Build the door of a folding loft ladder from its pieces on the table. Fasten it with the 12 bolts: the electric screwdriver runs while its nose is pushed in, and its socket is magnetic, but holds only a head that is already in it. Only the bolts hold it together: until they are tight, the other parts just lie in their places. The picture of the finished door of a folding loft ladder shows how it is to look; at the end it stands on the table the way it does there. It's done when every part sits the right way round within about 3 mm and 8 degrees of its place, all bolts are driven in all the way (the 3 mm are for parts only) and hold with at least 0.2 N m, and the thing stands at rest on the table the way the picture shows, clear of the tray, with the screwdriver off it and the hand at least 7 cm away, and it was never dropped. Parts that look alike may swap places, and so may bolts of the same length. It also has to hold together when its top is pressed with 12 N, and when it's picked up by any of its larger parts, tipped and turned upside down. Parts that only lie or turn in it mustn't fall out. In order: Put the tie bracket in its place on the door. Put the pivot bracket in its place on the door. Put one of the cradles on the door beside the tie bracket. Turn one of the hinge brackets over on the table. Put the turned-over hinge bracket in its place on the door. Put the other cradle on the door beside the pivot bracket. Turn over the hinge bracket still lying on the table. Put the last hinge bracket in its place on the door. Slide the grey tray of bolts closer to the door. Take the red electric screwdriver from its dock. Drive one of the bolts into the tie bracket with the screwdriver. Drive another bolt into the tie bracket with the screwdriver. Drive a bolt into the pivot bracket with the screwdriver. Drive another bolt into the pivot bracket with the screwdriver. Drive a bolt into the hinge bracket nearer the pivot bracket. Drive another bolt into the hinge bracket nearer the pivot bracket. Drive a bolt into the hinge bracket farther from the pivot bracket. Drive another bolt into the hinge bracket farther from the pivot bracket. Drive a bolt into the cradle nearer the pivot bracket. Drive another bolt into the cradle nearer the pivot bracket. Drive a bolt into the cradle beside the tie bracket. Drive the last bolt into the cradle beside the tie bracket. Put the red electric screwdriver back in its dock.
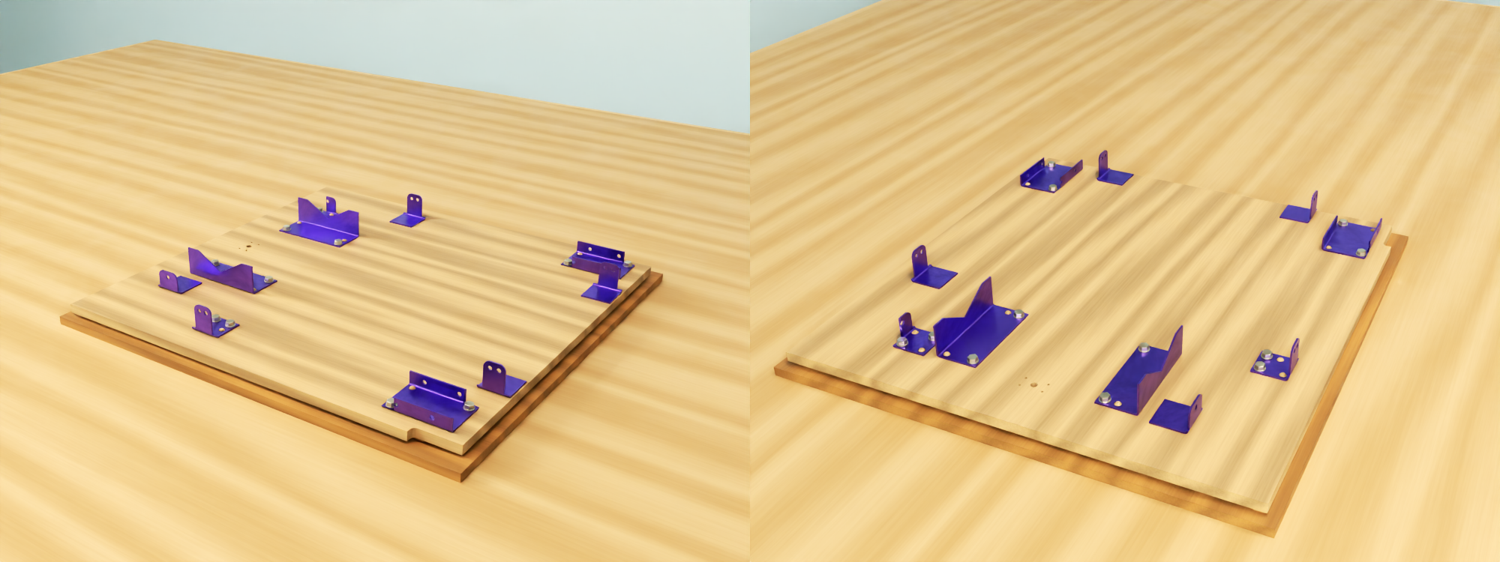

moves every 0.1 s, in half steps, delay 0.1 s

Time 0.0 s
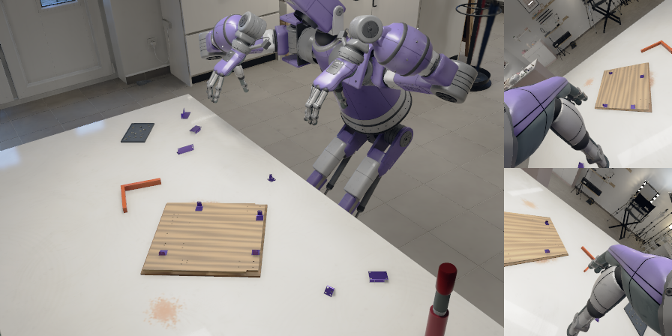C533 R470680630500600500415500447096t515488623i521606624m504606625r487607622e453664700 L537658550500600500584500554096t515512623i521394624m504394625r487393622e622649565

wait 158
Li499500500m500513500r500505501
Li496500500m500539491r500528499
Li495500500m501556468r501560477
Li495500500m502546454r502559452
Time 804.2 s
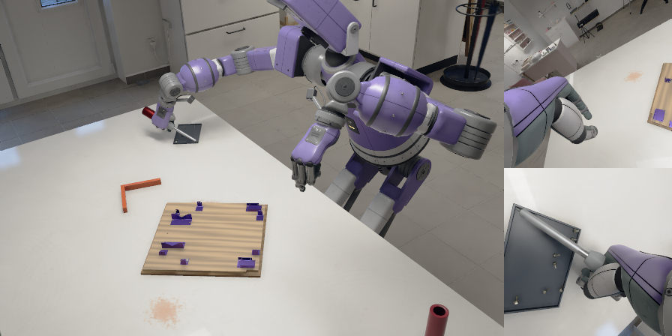C533 R402740698499564577446564446000t535564602i520539566m505539565r490537559e481681705 L519669486500600500567500574005t515468624i515438625m507456574r490459566e606647494

R511486502542524488500
R508484500540522489500
R506484501537522489500
R502484500527518494500
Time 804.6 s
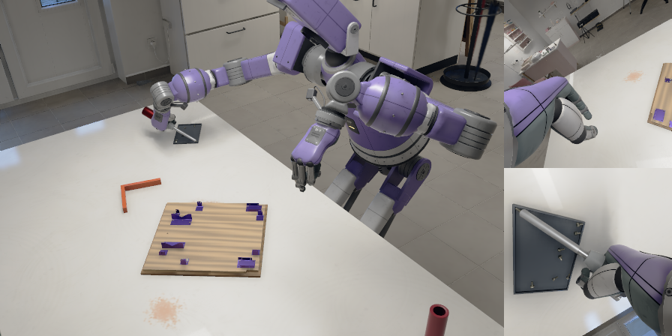C533 R405737700517541590448581473000t535564602i520539566m506539565r490537559e474688694 L519669486500600500567500574005t515468624i515438625m507456574r490459566e606647494

R498482499516510500500e483496479
R492480502
R485476506e487484495
R481472506m499508494
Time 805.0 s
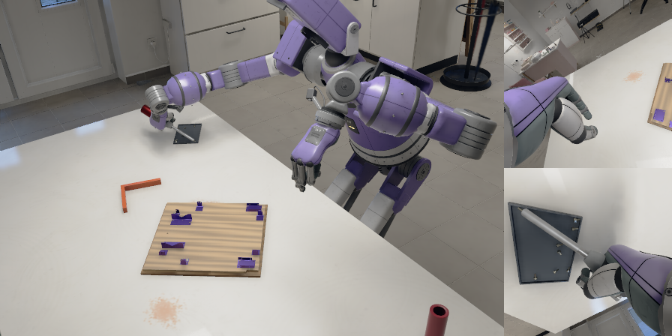C533 R404733700522532592448584483000t535564602i521540566m506539565r491537559e470688689 L519669486500600500567500574005t515468624i515438625m507456574r490459566e606647494

R481468506502502501500r499507494e484476493
R487474505
hold
hold
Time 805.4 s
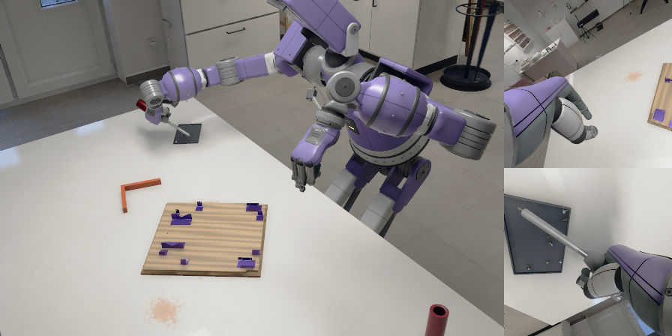C533 R401728701523531592448584485000t535564602i521540566m505539565r490537559e467684687 L519669486500600500567500574005t515468624i515438625m507456574r490459566e606647494

R500498500498500500500
R500498500
Ri500506493
Rr499507494
hold
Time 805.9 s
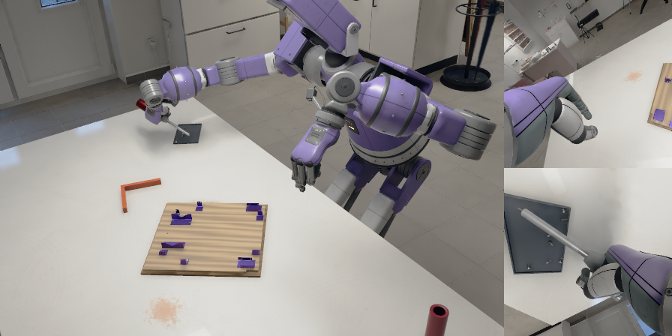C533 R401728701523531592448584485000t535564602i520540566m505539565r490537559e467684687 L519669486500600500567500574005t515468624i515438625m507456574r490459566e606647494

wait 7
Rm500508495
hold
hold
hold
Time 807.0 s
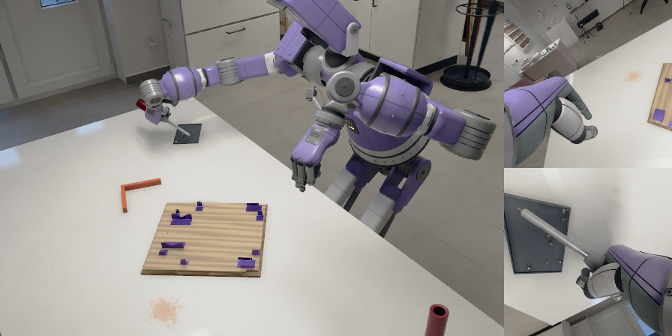C533 R401728701523531592448584485000t535564602i520540565m505539565r490537559e467684687 L519669486500600500567500574005t515468624i515438625m507456574r490459566e606647494

hold
hold
Ri501506493
hold
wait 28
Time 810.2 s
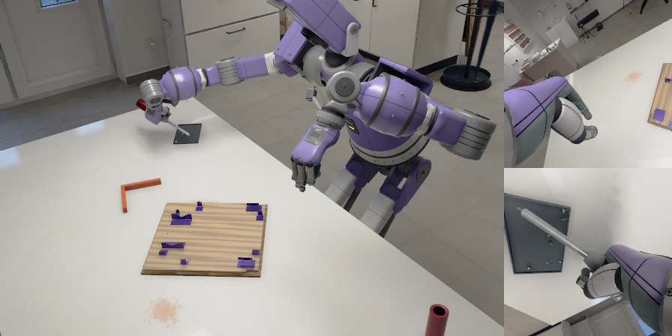C533 R401728701523531592448584485000t535564602i520540565m505539565r490537559e467684687 L519669486500600500567500574005t515468624i515438625m507456574r490459566e606647494

hold
hold
hold
hold
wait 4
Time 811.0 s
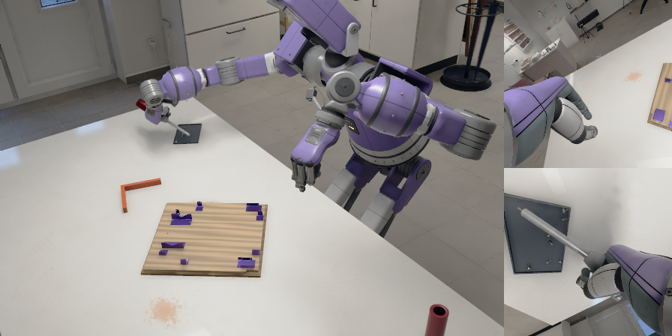C533 R401728701523531592448584485000t535564602i520540565m505539565r490537559e467684687 L519669486500600500567500574005t515468624i515438625m507456574r490459566e606647494

Ri500506493
hold
R497496495499498502500
R492492485499496502500
R486482468499492502500
R478474448501488504500e485490481
